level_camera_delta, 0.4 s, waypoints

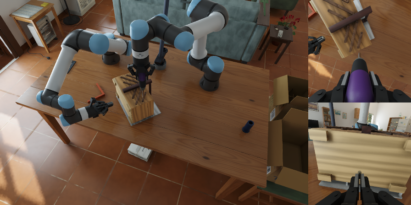R -282 1050 773, 84 16 53, 54 -9 -83, 2. L -58 750 730, 0 100 1, 100 0 2, 36. Camera 1169, 0 80 60, 100 0 0

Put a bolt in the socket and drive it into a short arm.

R525497475512514500498 L403489511500493500490
